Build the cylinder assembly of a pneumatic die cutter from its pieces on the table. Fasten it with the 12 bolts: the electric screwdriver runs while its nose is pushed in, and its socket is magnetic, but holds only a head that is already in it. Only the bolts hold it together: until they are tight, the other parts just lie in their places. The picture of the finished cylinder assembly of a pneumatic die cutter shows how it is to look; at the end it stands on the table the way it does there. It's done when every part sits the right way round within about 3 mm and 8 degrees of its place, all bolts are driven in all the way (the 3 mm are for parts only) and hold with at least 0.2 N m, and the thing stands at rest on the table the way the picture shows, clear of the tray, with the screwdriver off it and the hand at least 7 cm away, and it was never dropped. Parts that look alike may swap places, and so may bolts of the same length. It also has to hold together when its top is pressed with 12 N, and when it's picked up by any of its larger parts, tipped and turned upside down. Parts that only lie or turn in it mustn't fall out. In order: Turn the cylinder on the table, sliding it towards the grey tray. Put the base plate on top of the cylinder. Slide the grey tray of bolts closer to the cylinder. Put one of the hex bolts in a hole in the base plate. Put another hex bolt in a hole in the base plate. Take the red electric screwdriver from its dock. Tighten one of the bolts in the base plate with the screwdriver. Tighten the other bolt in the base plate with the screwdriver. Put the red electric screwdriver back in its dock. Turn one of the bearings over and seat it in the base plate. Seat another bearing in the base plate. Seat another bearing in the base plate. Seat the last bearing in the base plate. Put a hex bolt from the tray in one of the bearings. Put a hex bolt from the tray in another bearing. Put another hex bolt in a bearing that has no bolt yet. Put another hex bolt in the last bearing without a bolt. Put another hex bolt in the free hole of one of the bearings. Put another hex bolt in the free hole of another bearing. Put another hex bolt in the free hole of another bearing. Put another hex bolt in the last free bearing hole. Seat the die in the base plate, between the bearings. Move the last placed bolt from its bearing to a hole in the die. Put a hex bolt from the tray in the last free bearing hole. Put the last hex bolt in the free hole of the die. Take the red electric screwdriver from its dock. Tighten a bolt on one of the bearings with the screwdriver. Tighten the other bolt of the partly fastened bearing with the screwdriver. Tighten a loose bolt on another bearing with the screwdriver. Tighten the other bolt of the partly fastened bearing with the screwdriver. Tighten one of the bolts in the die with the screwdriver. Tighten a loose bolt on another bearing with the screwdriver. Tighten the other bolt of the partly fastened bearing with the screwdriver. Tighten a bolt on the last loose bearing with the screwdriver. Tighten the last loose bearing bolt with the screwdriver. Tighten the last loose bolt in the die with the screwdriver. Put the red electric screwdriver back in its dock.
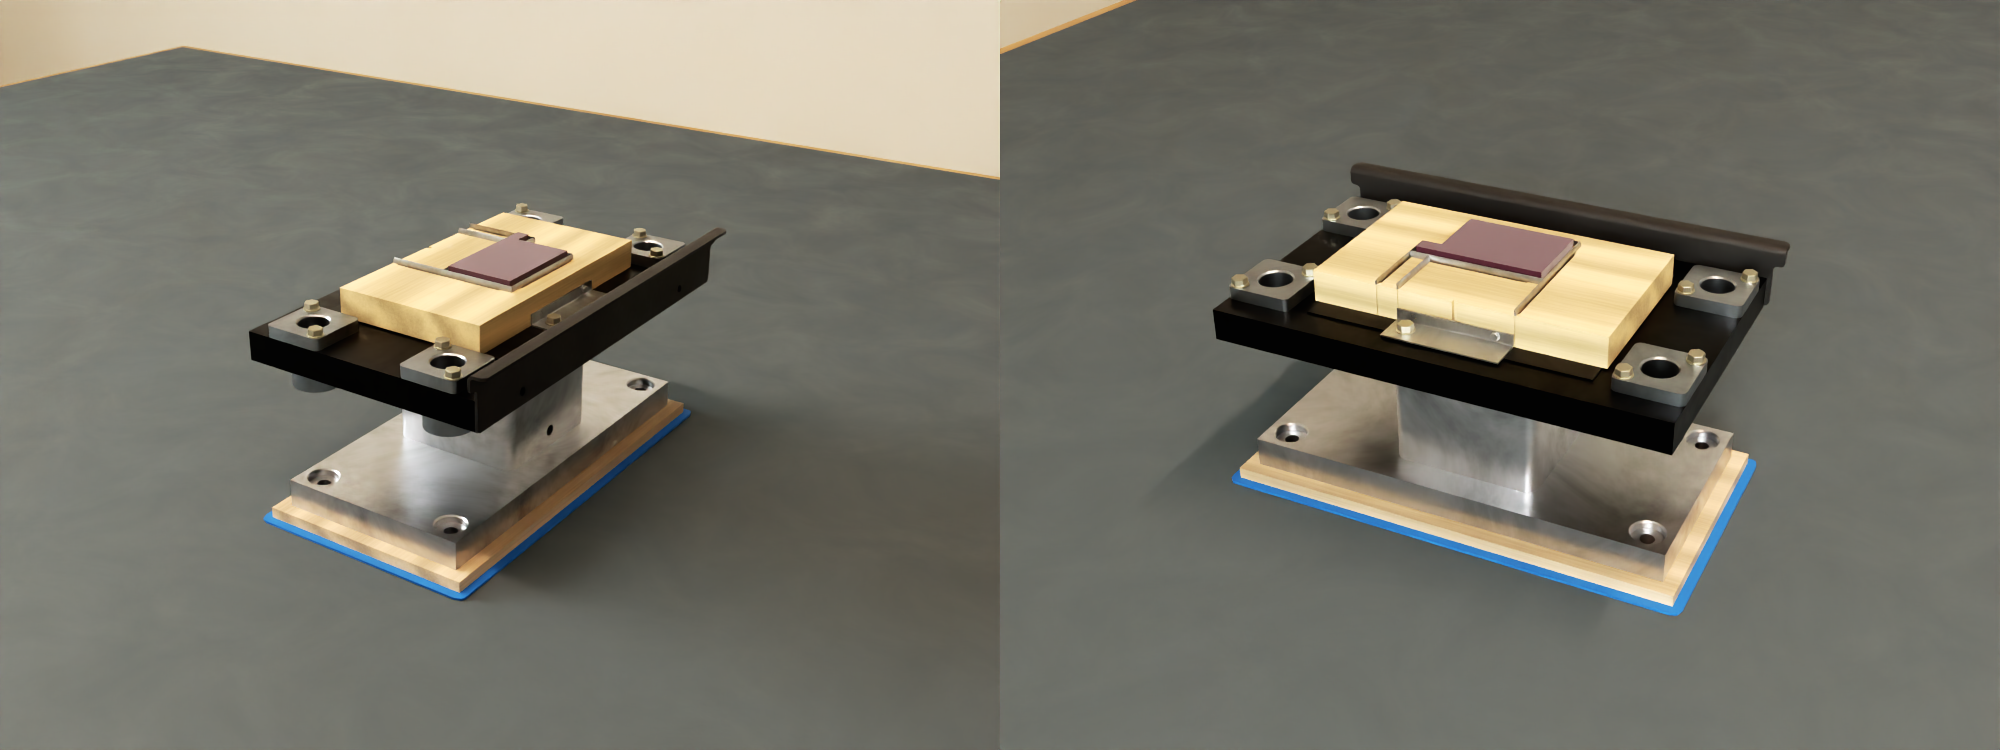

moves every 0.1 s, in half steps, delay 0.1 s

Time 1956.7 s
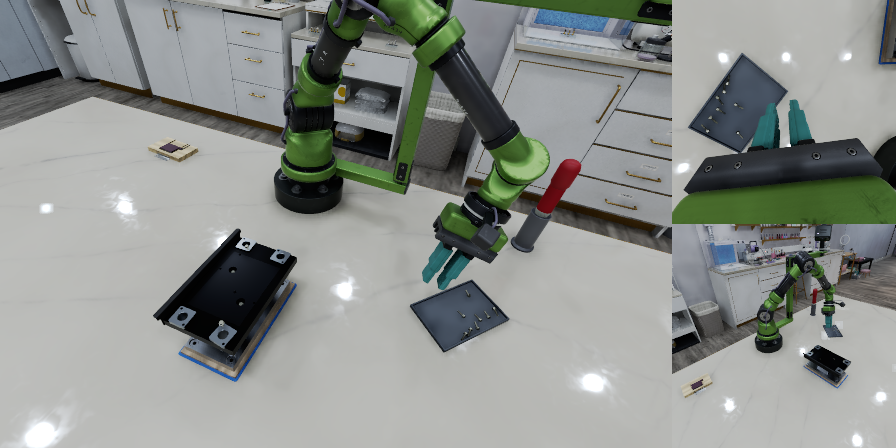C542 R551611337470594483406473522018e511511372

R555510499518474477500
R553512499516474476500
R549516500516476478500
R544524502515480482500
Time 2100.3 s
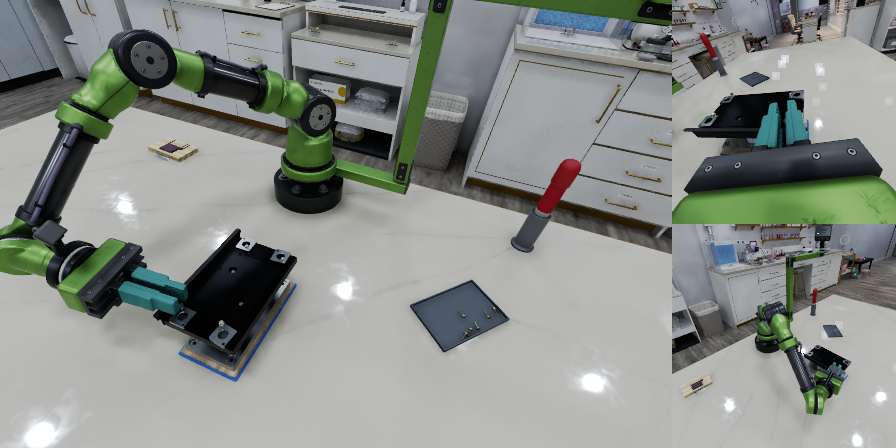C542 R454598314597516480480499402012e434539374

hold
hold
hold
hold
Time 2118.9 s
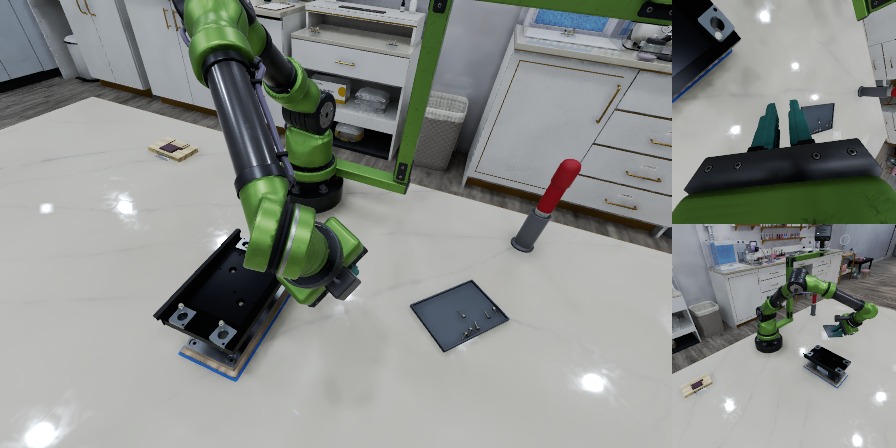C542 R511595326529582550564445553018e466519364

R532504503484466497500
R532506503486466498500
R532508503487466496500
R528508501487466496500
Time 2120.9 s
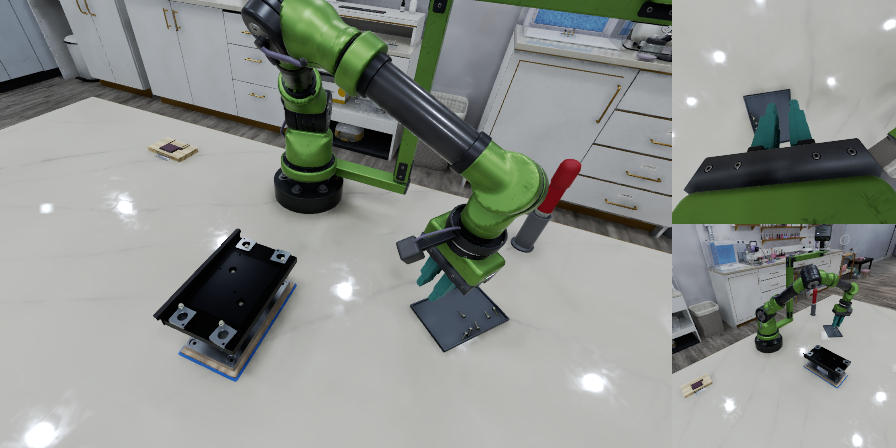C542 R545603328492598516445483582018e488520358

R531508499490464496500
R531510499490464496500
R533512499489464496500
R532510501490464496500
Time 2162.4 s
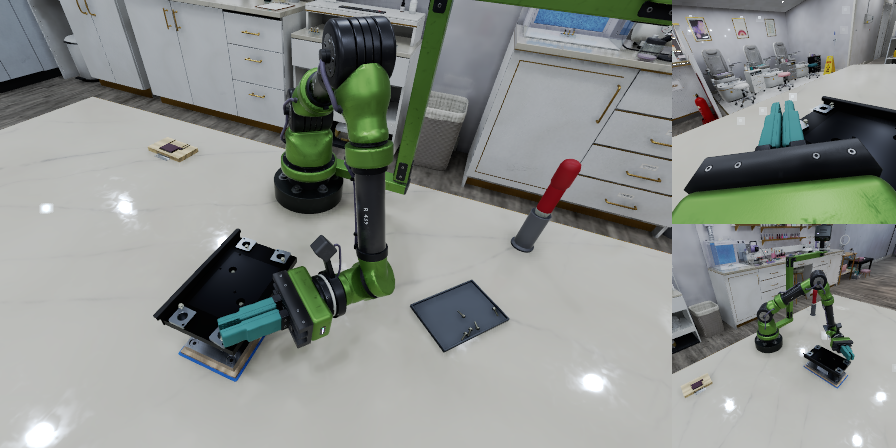C542 R471596302412494452452497588006e509527355

hold
hold
hold
hold
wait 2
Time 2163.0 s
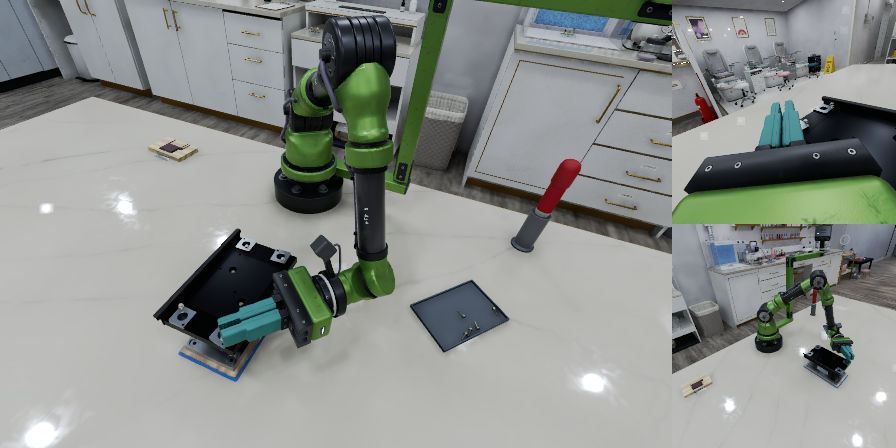C542 R471596302412495452452496588006e509527355

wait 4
R500502498
hold
R502502498
hold
R504502501
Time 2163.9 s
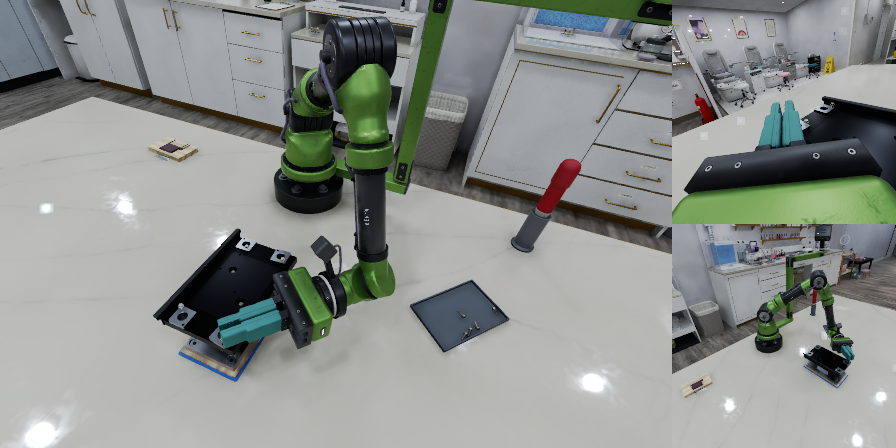C542 R471596302412494452453496588006e509527355

R502502502
R499502504
hold
R498502502
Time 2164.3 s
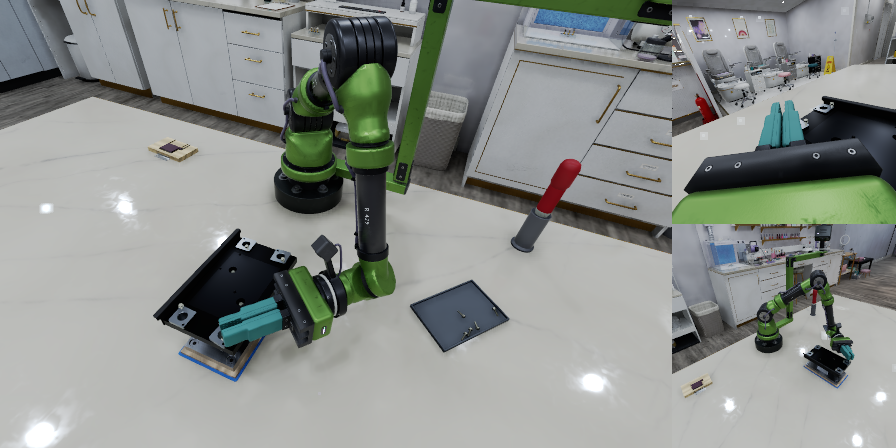C542 R471596302412494452452497588006e509527355

R496502501
R496502499
R498502498
R501502496
hold
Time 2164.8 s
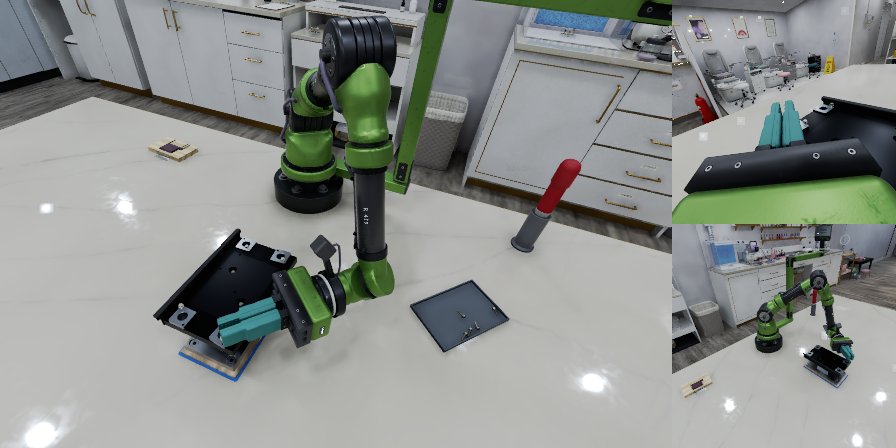C542 R471596302412494452452496588006e509527355

R502502500
hold
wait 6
Re592506534
hold
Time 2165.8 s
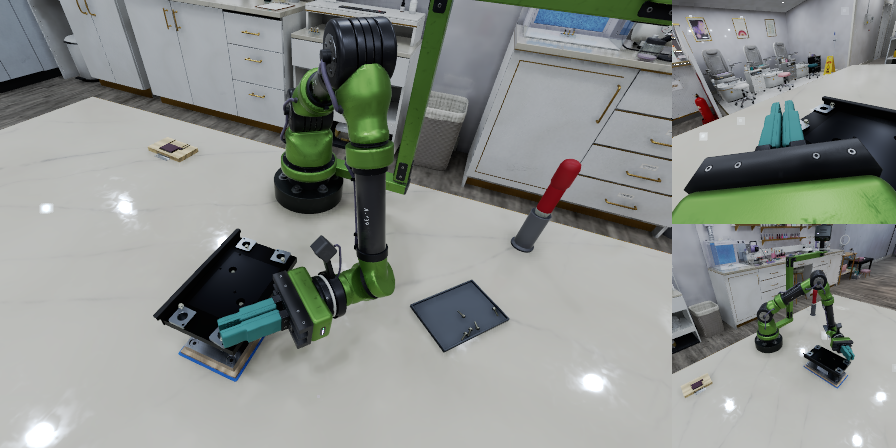C542 R471596302412494452452496588006e509527355

hold
hold
R500500500
R498500498
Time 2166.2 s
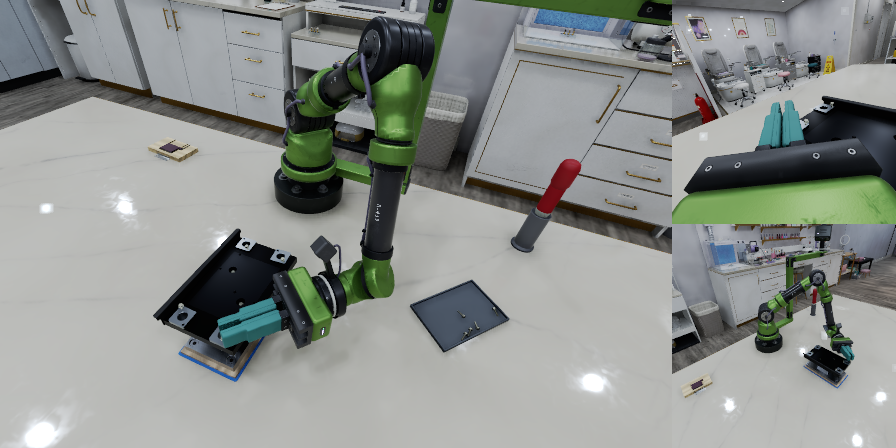C542 R471597302412495452452496588006e521528359

R498502498
R502502498
R504502499
R506502501
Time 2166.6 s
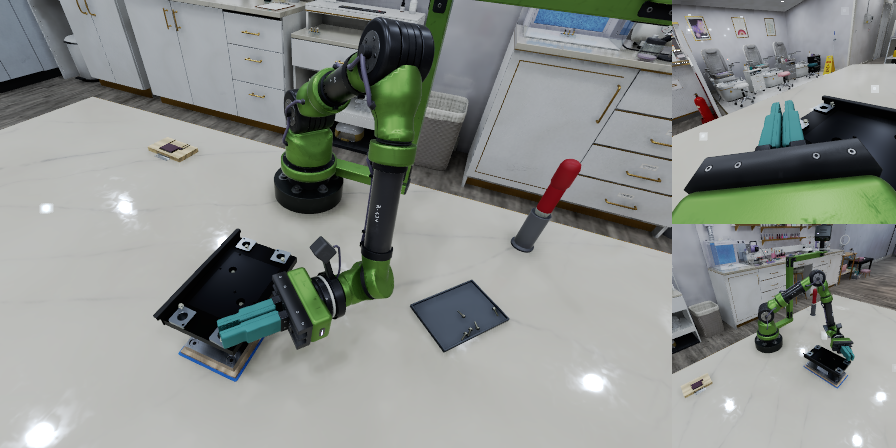C542 R471597302412495453453496588006e521528359

R506502503
R501502504
R497502504
R495502503
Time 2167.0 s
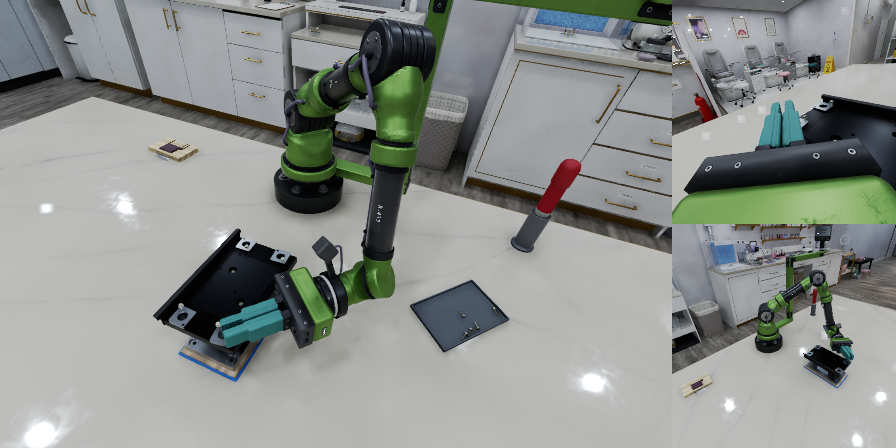C542 R472597302412495452452496588006e521528359

R494502501
R494502499
R494502499
R496502497
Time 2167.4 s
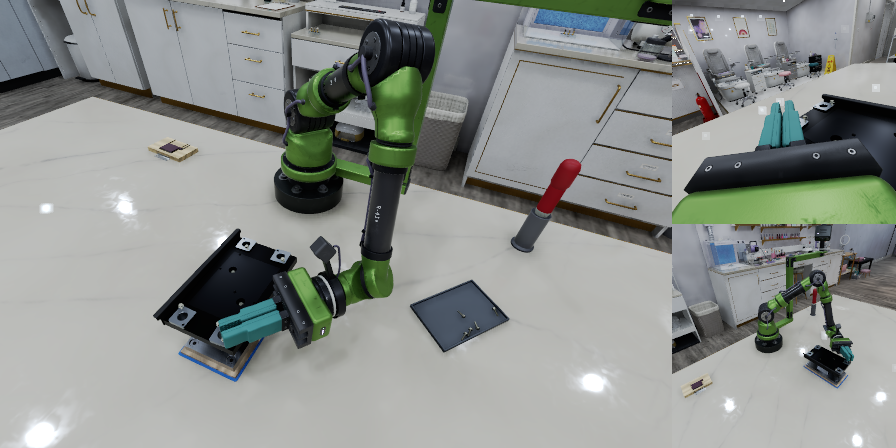C542 R471598302413495452452497588006e521529359

R501502496
R502502500
R504502503
hold
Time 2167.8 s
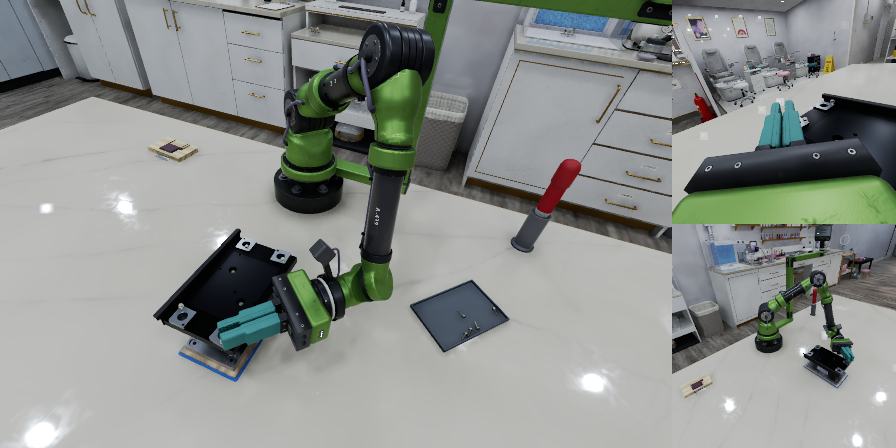C542 R471598302412495452453496588006e521529359

hold
hold
hold
hold
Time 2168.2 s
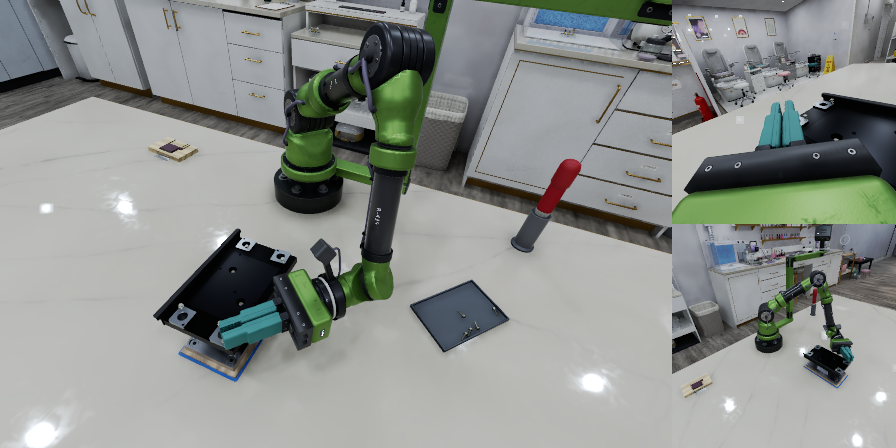C542 R471598302412495452452496588006e521529359

hold
Re561516525
hold
hold
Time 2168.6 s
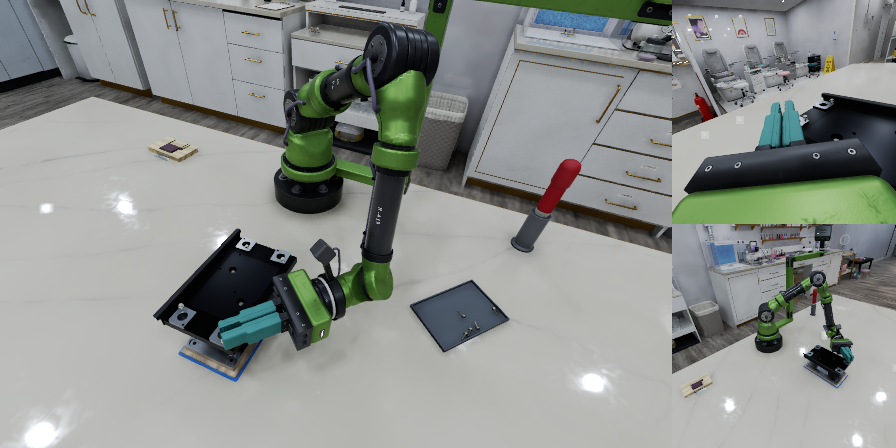C542 R471598302412495452452496588006e526530361

hold
R500502500
Re493500495
R502502500
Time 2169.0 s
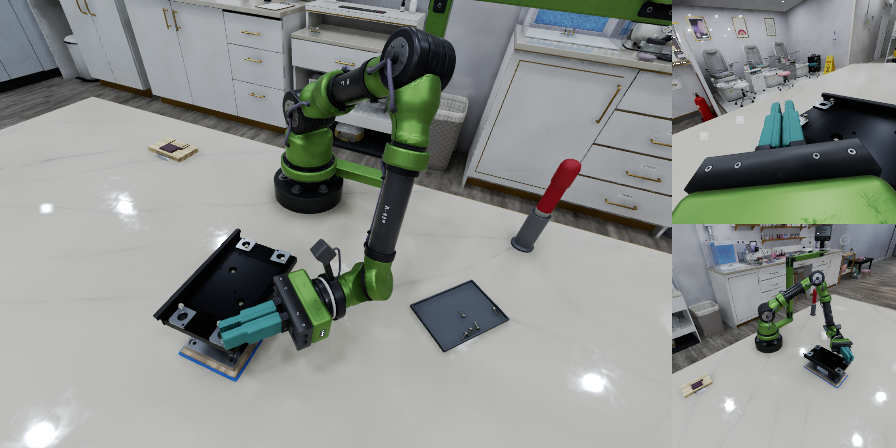C542 R471598302412495452452496588006e529531362

hold
hold
hold
hold
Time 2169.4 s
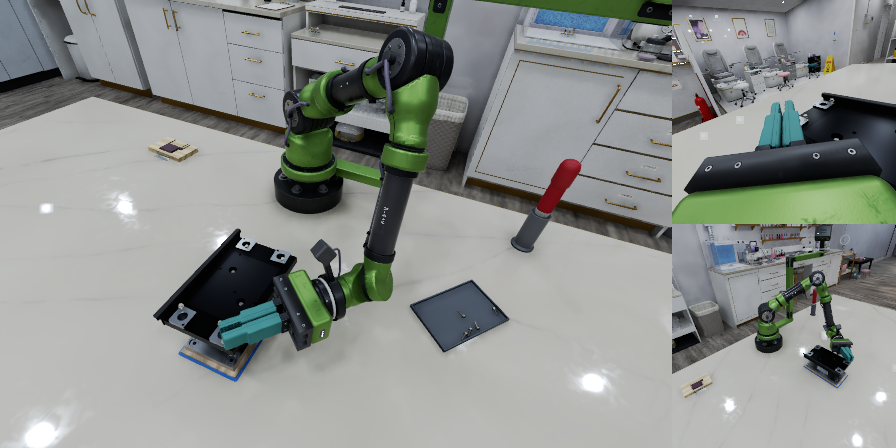C542 R471598302412494452452496588006e528531361

hold
hold
hold
R502502500500500500514
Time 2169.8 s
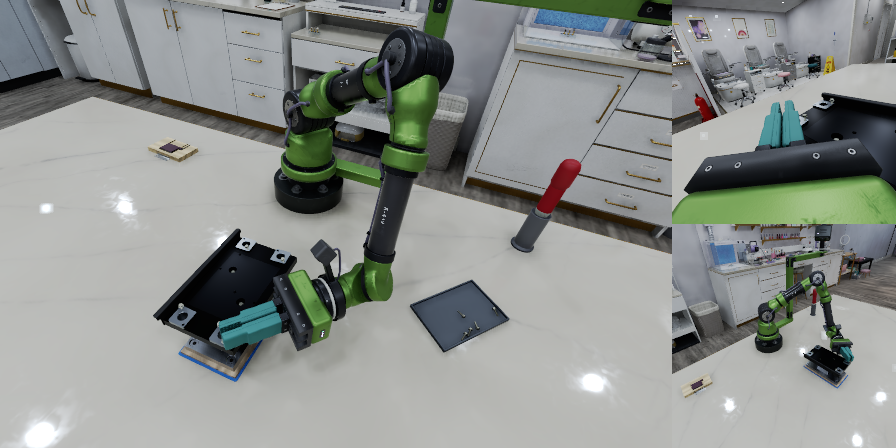C542 R471598302412494452452496588006e528531361

R502502500500500500506
hold
hold
hold
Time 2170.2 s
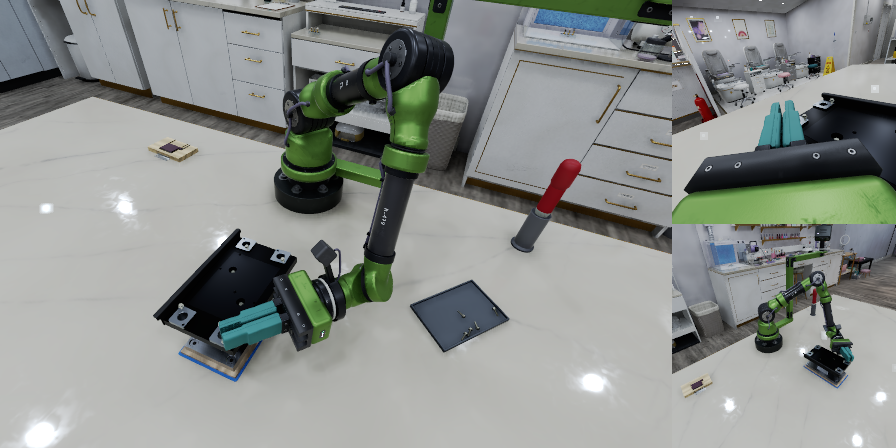C542 R471598302412494452453496588006e528531361

hold
hold
hold
hold
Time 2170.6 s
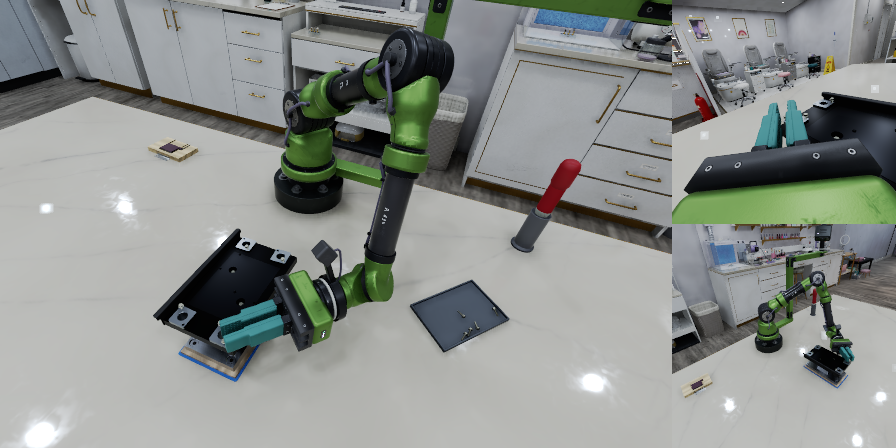C542 R471599302412494452452496588012e528531361

hold
hold
hold
hold
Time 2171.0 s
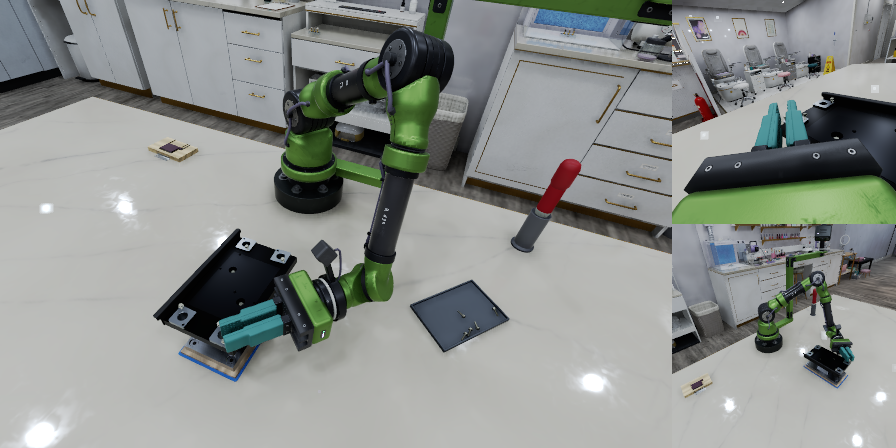C542 R471599302412494452452496588012e528531361

hold
hold
hold
hold
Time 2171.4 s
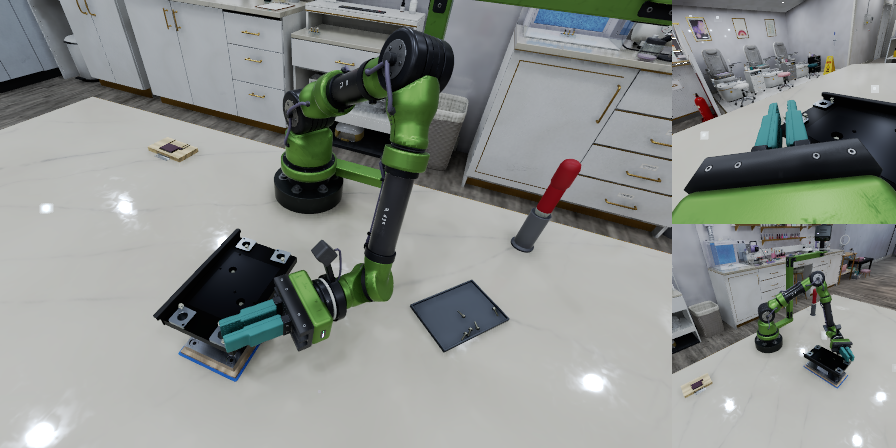C542 R471599302412494452452496588012e528531361

hold
hold
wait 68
R500498500
R506484503e489482506
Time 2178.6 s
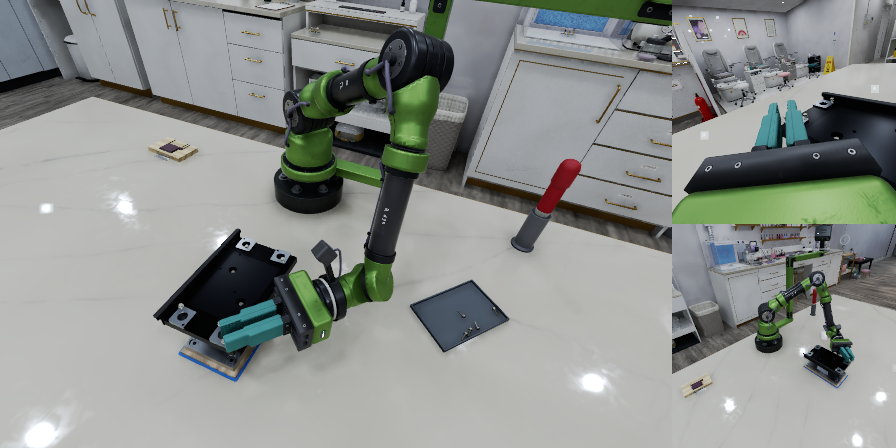C542 R471599302412494452452496588012e528531361

R517464507e479464515
R535466506505492495500e470452521
R550482503510484488500e463448524
R558498496513478484500e462456520
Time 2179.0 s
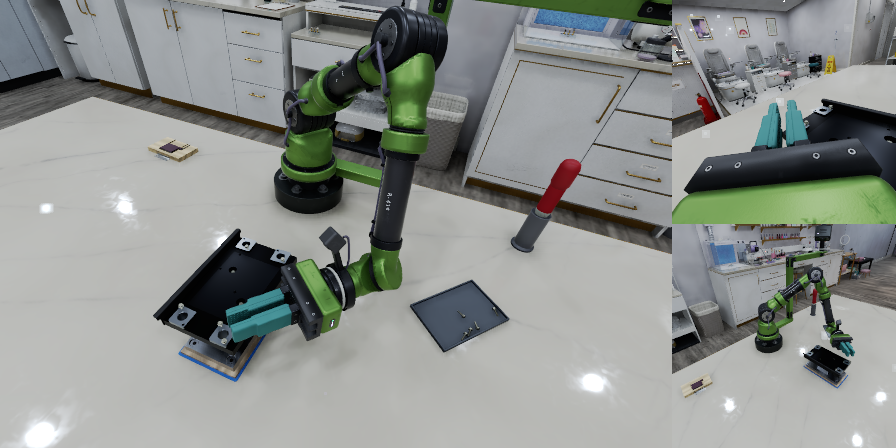C542 R475593303413497450450496587012e524525364

R560508492515476482506
R560514492517474483500
R560514492518474481500
R560516496517474483500
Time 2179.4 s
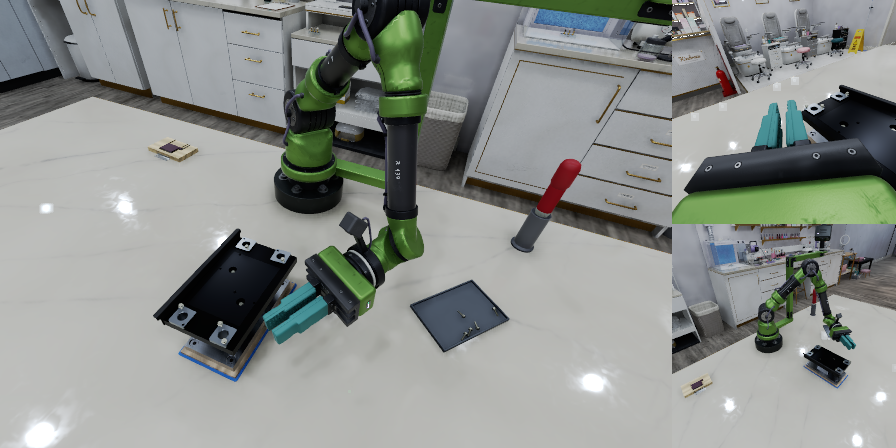C542 R488594302424514436435494576014e518516369

R561516500519474483500
R562516503521474485500
R564514505521474485500
R564514507521474485500
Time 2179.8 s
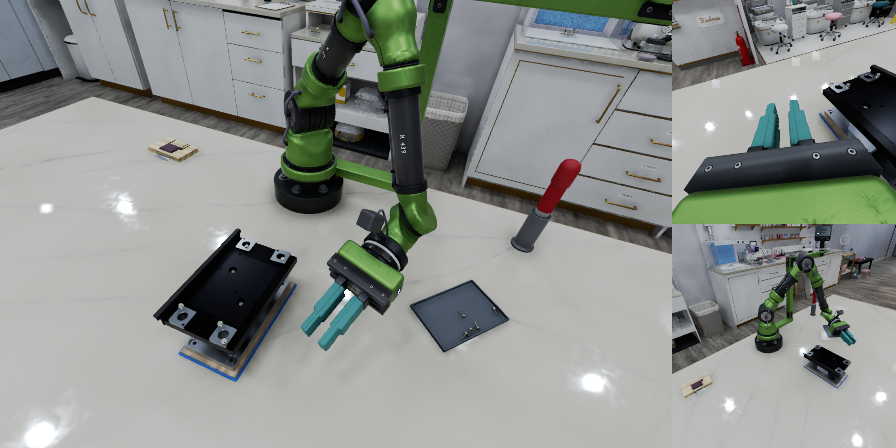C542 R502598301441532426421493561018e514511374

R562512507522474488500
R561514510524474490500
R564516515524474490500
R564516515524474490500
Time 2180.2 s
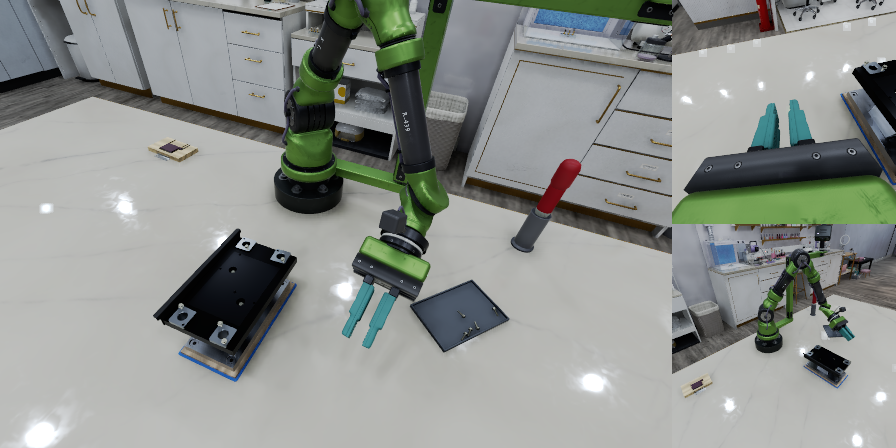C542 R514600303457548423411493545018e511507378

R563516513524474492500
R562516515523474494500
R564514519523474494500
R561512523525474496500
